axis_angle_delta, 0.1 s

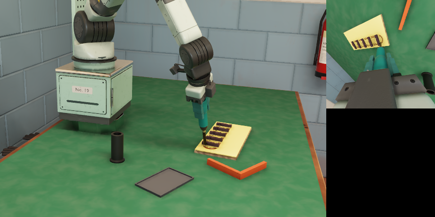R 424 -181 163, 7 45 -89, -24 -86 -45, 34. Camera 577 -1385 552, -21 93 -31, 97 24 4

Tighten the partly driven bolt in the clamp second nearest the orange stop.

position: 0.0 0.1 0.9; rotation: -0.91 0.42 0.06 0.6; gripper: 0.0
